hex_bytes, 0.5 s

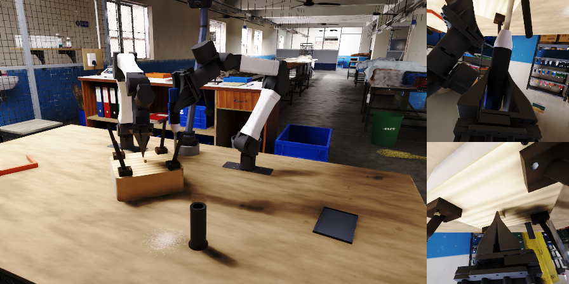R -242 359 980, 7 88 -46, 99 0 15, 0. L -122 187 939, -75 44 -49, 54 -2 -84, 33. Camera 1220, 0 30 95, 100 -2 0

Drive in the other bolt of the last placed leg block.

800800800800800800FFF800800800800800800B04
